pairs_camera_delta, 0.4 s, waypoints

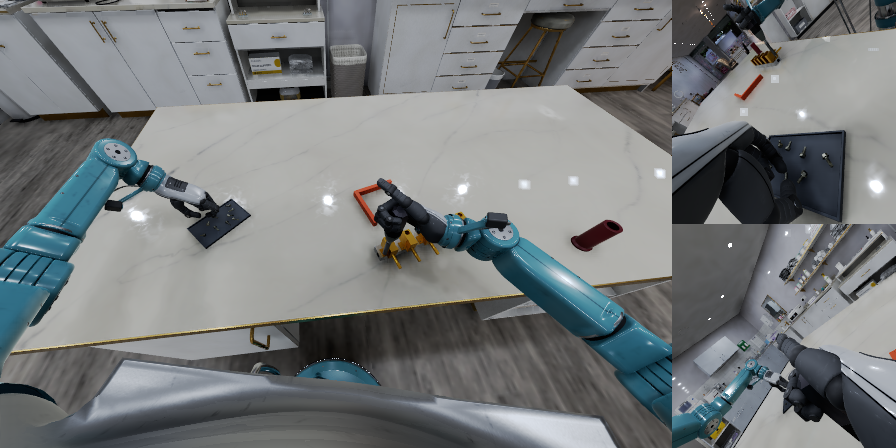R 64 4 409, -91 32 -26, -41 -74 53, 0, tips 66 95 79, 22 34 71, 4 32 69. L -369 -21 633, -1 57 82, -99 8 -6, 3, tips 18 -34 106, 18 -61 108, 7 -43 74. Base. Camera 533, 0 -57 -82

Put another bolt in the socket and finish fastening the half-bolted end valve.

R: position x=+1 y=+1 z=+2 rotation rx=+0.2 ry=+0.3 rz=-0.2 thumb thumb_x=-2 thumb_y=+1 thumb_z=+0 index index_x=+0 index_y=+3 index_z=-9 middle middle_x=+1 middle_y=+4 middle_z=-9 | L: position x=+1 y=+7 z=+4 grip=-1 thumb thumb_x=+0 thumb_y=+0 thumb_z=+0 index index_x=+0 index_y=+0 index_z=+0 middle middle_x=+0 middle_y=+0 middle_z=+0 | base forward=+0 left=+0 turn_left=+0.0
